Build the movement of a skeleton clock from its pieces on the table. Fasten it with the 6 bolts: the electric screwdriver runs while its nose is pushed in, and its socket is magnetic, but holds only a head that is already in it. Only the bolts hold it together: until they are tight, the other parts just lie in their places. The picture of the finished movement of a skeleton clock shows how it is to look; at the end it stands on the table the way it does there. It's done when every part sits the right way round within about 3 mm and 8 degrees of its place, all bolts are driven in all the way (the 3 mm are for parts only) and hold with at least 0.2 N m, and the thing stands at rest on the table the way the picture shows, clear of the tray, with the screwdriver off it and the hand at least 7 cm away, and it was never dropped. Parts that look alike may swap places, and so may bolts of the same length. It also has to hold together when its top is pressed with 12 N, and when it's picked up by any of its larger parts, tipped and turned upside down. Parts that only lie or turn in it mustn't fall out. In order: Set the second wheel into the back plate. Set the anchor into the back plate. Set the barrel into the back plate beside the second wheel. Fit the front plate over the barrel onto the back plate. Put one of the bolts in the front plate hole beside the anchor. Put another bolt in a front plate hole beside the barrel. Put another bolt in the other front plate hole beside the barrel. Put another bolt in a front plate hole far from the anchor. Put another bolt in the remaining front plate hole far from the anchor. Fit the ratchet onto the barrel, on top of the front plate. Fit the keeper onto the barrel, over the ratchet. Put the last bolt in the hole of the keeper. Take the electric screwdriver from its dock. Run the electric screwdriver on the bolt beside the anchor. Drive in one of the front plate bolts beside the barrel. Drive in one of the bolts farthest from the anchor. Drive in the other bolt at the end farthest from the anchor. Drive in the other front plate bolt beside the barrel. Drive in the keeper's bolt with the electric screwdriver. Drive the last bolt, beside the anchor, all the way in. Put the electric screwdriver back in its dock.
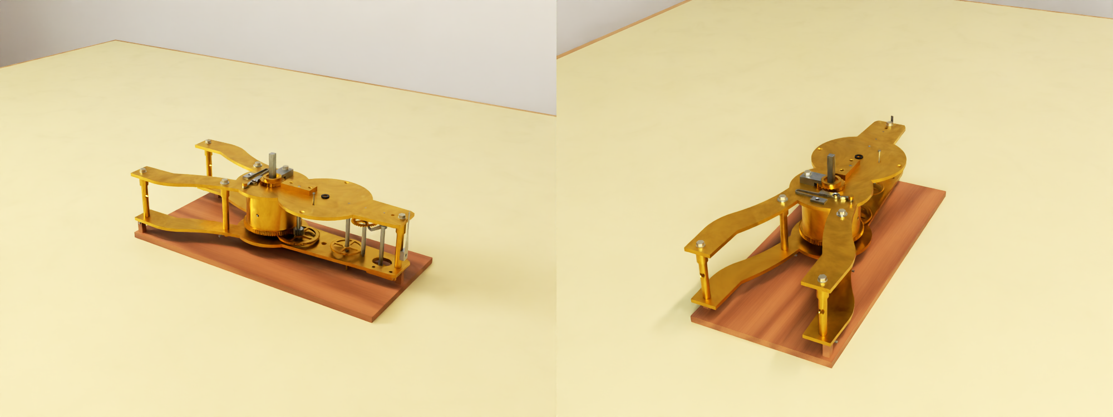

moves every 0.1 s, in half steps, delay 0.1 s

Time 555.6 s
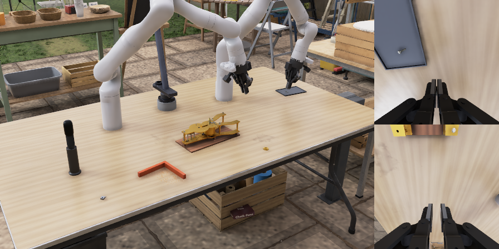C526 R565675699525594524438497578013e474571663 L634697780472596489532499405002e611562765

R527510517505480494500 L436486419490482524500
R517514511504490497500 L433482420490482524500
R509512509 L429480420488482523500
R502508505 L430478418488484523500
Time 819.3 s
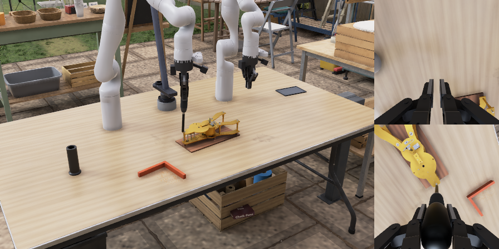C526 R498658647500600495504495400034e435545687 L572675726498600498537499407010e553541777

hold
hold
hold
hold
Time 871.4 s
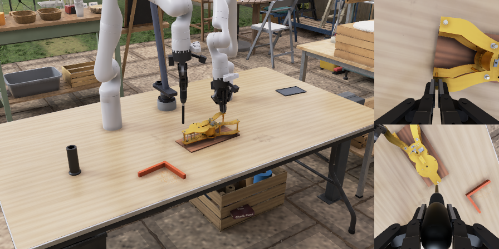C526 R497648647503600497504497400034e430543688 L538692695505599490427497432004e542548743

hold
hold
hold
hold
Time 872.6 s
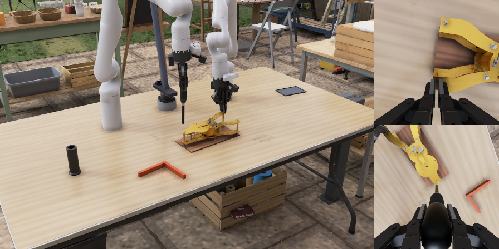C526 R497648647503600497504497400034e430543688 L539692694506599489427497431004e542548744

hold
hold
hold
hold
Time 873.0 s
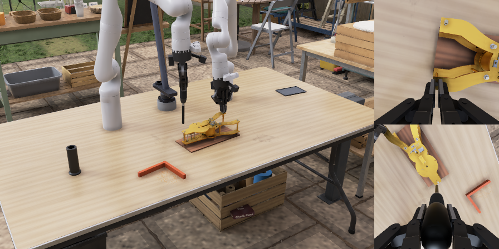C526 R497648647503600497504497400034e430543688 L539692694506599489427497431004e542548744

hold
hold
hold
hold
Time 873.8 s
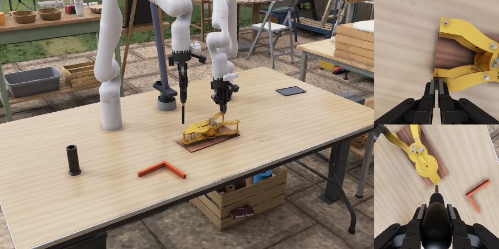C526 R497648647503600497504497400034e430543688 L539692694506599489427497431004e542548744

hold
hold
hold
hold
hold
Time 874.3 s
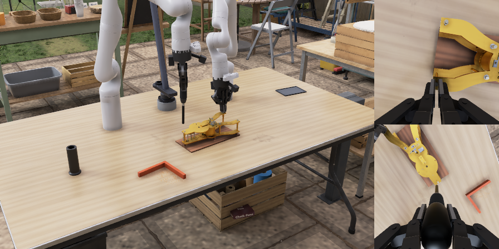C526 R497648647503600497504497400034e430543688 L539692694506599489427497431004e542548744

hold
hold
hold
hold
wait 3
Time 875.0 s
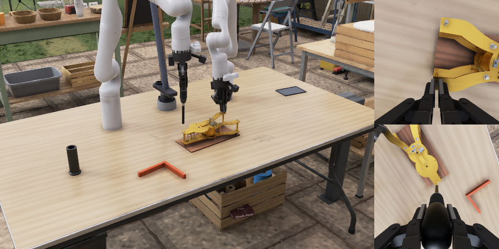C526 R497648647503600497504497400034e430543688 L539692694506599489427497431004e542548744

hold
hold
hold
hold
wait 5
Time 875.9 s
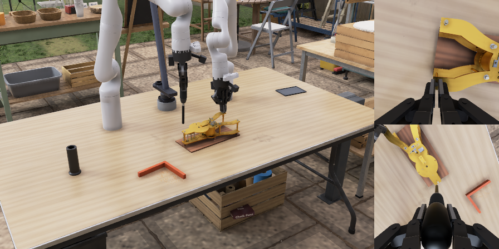C526 R497648647503600497504497400034e430543688 L539692694506599489427497431004e542548744

hold
hold
hold
hold
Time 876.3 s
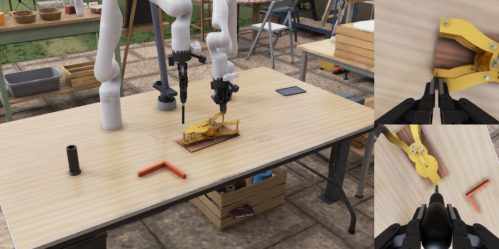C526 R497648647503600497504497400034e430543688 L539692694506599489427497431004e542548744

hold
hold
hold
hold
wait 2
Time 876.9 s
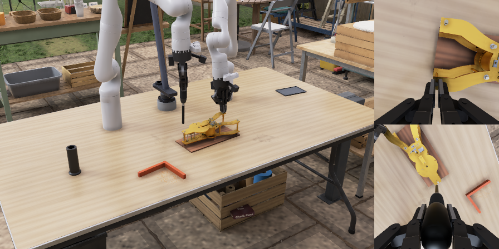C526 R497648647503600497504497400034e430543688 L539692694506599489427497431004e542548744

hold
hold
hold
hold
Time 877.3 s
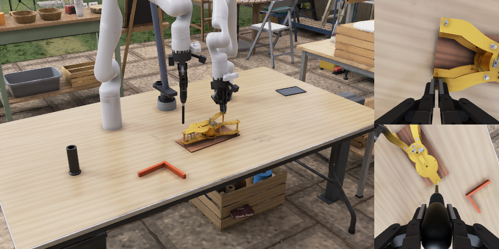C526 R497648647503600497504497400034e430543688 L539692694506599489427497431004e542548744

hold
hold
hold
hold
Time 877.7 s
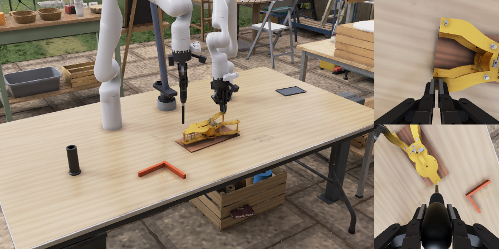C526 R497648647503600497504497400034e430543688 L539692694506599489427497431004e542548744

hold
hold
hold
hold
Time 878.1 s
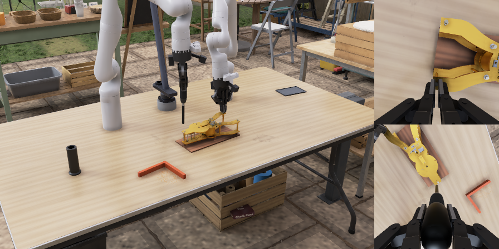C526 R497648647503600497504497400034e430543688 L539692694506599489427497431004e542548744

hold
hold
hold
hold
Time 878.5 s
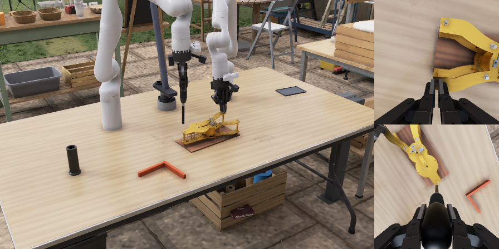C526 R497648647503600497504497400034e430543688 L539692694506599489427497431004e542548744

hold
hold
hold
hold
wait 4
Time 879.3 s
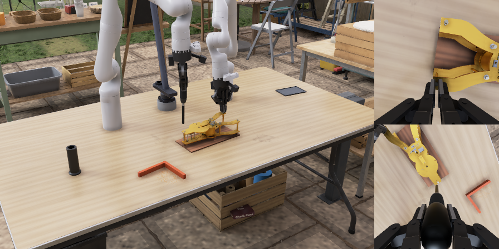C526 R497648647503600497504497400034e430543688 L539692694506599489427497431004e542548744

hold
hold
hold
hold
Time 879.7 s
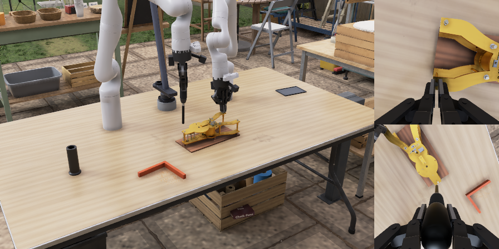C526 R497648647503600497504497400034e430543688 L539692694506599489427497431004e542548744

hold
hold
hold
hold
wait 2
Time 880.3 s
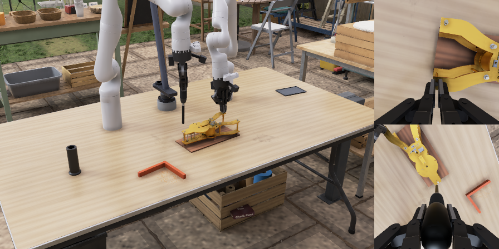C526 R497648647503600497504497400034e430543688 L539692694506599489427497431004e542548744

hold
hold
hold
hold
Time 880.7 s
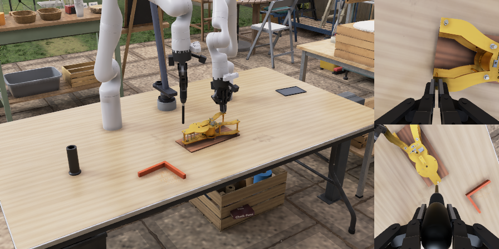C526 R497648647503600497504497400034e430543688 L539692694506599489427497431004e542548744

hold
hold
hold
hold
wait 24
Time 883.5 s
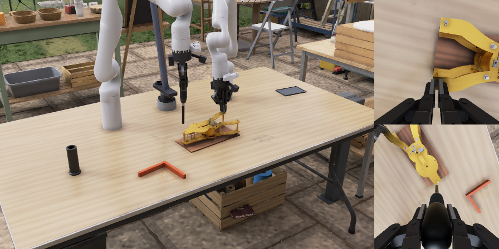C526 R497648647503600497504497400034e430543688 L539692694506599489427497431004e542548744

hold
hold
hold
hold
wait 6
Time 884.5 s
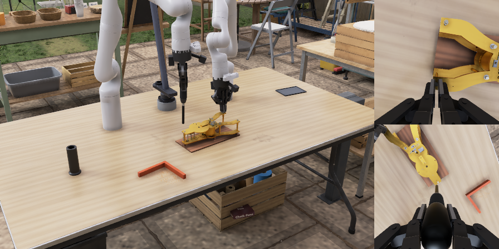C526 R497648647503600497504497400034e430543688 L539692694506599489427497431004e542548744

hold
hold
hold
hold
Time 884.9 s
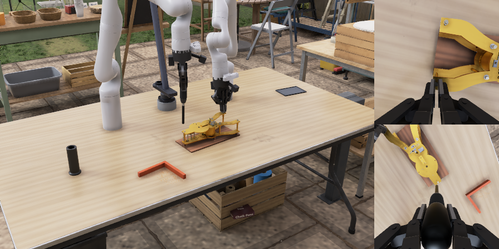C526 R497648647503600497504497400034e430543688 L539692694506599489427497431004e542548744

hold
hold
hold
hold
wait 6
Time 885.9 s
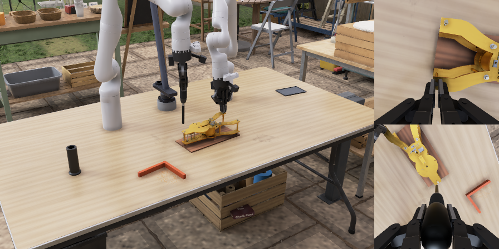C526 R497648647503600497504497400034e430543688 L539692694506599489427497431004e542548744

hold
hold
hold
hold
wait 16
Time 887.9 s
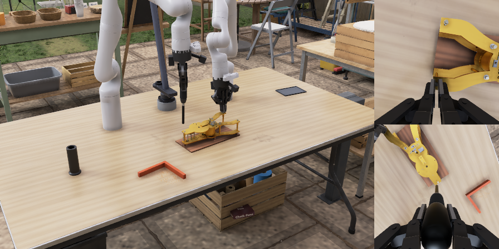C526 R497648647503600497504497400034e430543688 L539692694506599489427497431004e542548744

hold
hold
hold
hold
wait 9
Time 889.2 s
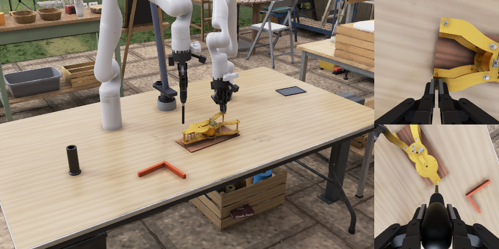C526 R497648647503600497504497400034e430543688 L539692694506599489427497431004e542548744

hold
hold
hold
hold
hold
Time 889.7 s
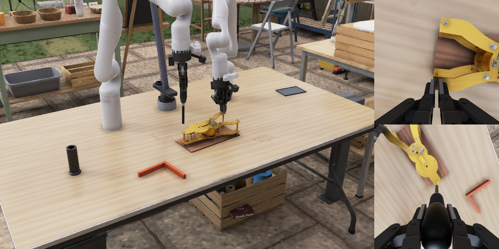C526 R497648647503600497504497400034e430543688 L539692694506599489427497431004e542548744

hold
hold
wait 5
L500502500499500497500
L499502502497500496500
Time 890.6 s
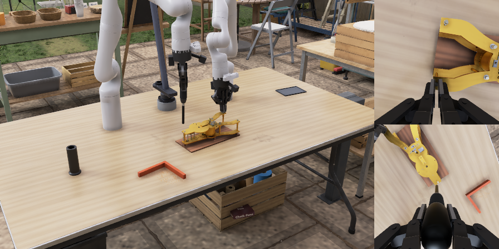C526 R497648647503600497504497400034e430543688 L539692694506599489427497431004e542548744

L497500501495500497500
L499500502495500497500
L499502502494500495500
L499502502495500493500
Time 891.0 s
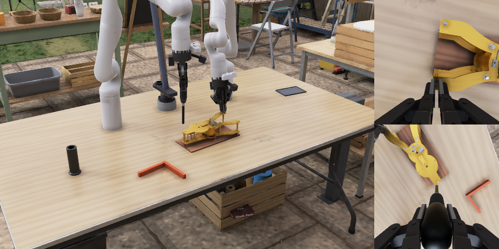C526 R497648647503600497504497400034e430543688 L538692695510598485427497432004e539548746

L499502502495500493500
L499502502495500493500
L497502501493500492500
L497500501494500495500
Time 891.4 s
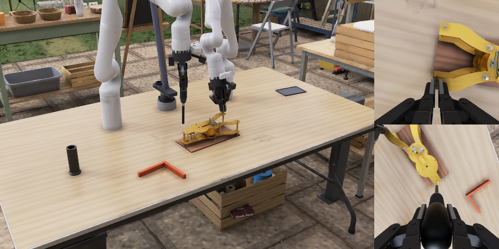C526 R497648647503600497504497400034e430543688 L538692695515597480427497432004e533548748

L497498501496500495500
hold
hold
hold
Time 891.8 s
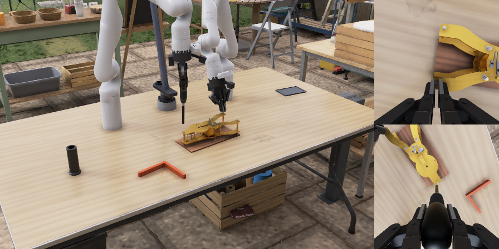C526 R497648647503600497504497400034e430543688 L538692695518596477427498432004e528548749

hold
hold
hold
hold
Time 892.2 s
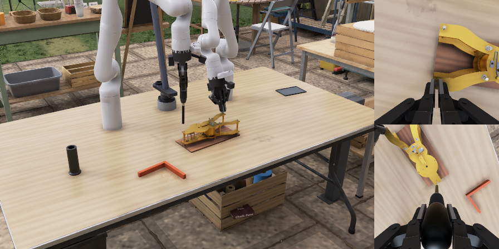C526 R497648647503600497504497400034e430543688 L538692695518596477427498432004e528548749

hold
hold
hold
hold
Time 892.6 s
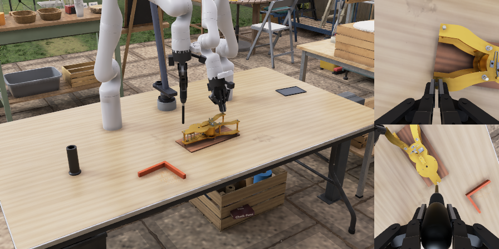C526 R497648647503600497504497400034e430543688 L538692695518596477427498432004e528548749

hold
hold
hold
hold
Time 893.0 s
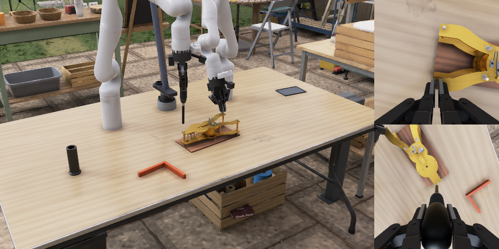C526 R497648647503600497504497400034e430543688 L538692695518596477427498432004e528548749

hold
hold
hold
hold
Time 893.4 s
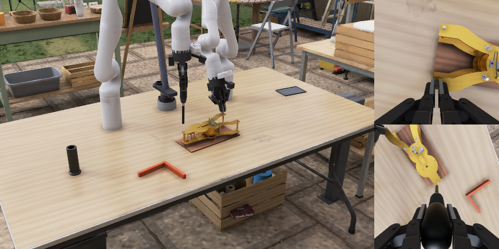C526 R497648647503600497504497400034e430543688 L538692695518596477427498432004e528548749

hold
hold
hold
hold
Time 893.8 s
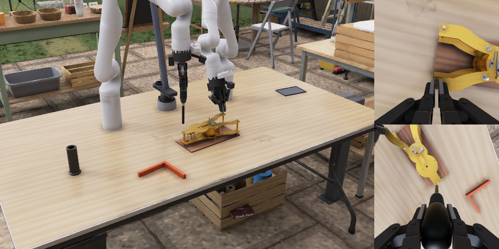C526 R497648647503600497504497400034e430543688 L538692695518596477427498432004e528548749

L500500500
hold
hold
hold
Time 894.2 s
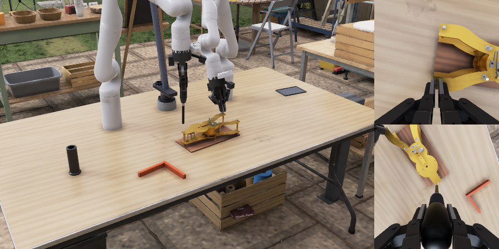C526 R497648647503600497504497400034e430543688 L538692695518596477427498432004e528548749

hold
hold
hold
hold
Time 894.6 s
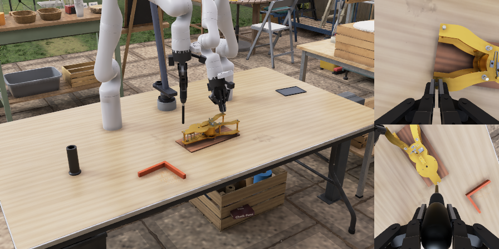C526 R497648647503600497504497400034e430543688 L538692695518596477427498432004e528548749

hold
hold
hold
hold
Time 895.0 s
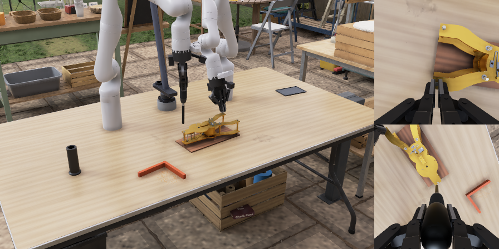C526 R497648647503600497504497400034e430543688 L538692695518596477427498432004e528548749

hold
hold
hold
hold
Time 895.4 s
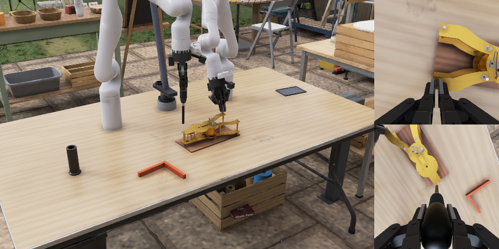C526 R497648647503600497504497400034e430543688 L538692695518596477427498432004e528548749

hold
hold
hold
hold
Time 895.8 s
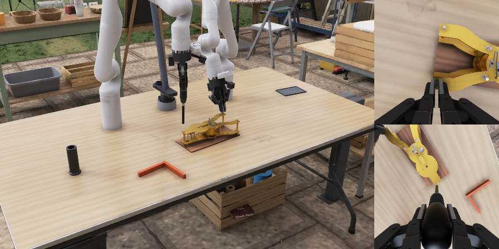C526 R497648647503600497504497400034e430543688 L538692695518596477427498432004e528548749

hold
hold
hold
hold
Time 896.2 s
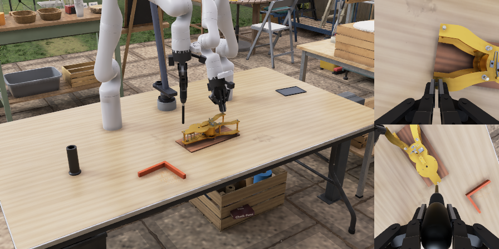C526 R497648647503600497504497400034e430543688 L538692695518596477427498432004e528548749

hold
hold
hold
hold
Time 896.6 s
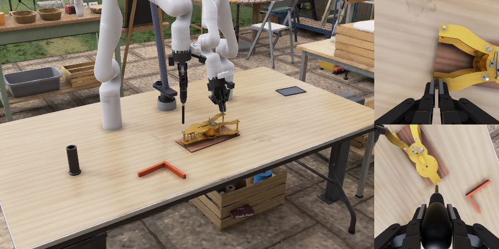C526 R497648647503600497504497400034e430543688 L538692695518596477427498432004e528548749

hold
hold
hold
hold
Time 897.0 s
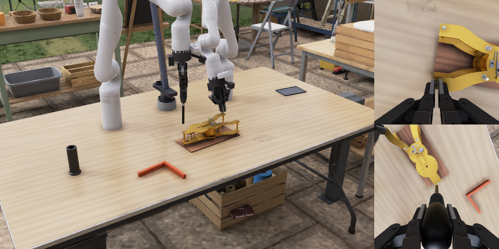C526 R497648647503600497504497400034e430543688 L538692695518596477427498432004e528548749

hold
hold
hold
hold
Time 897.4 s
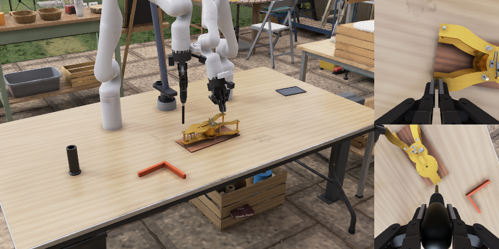C526 R497648647503600497504497400034e430543688 L538692695518596477427498432004e528548749

hold
hold
hold
hold
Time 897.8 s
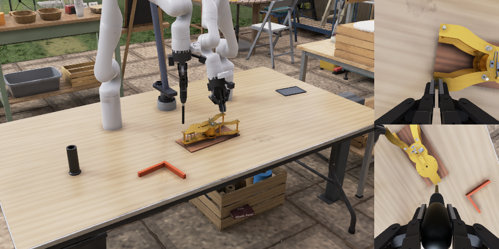C526 R497648647503600497504497400034e430543688 L538692695518596477427498432004e528548749

hold
hold
hold
hold
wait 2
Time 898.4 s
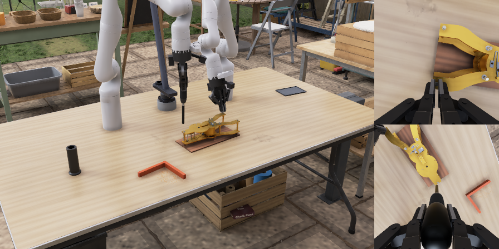C526 R497648647503600497504497400034e430543688 L538692695518596477427498432004e528548749

hold
hold
hold
hold
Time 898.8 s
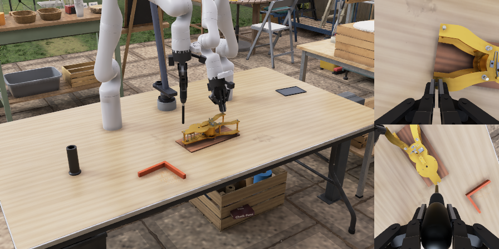C526 R497648647503600497504497400034e430543688 L538692695518596477427498432004e528548749

hold
hold
hold
hold
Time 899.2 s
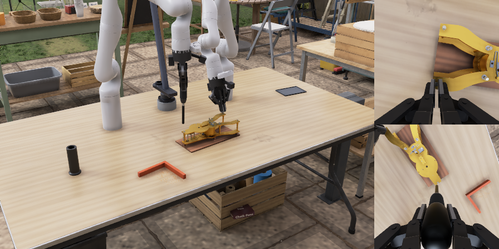C526 R497648647503600497504497400034e430543688 L538692695518596477427498432004e528548749

hold
hold
hold
hold
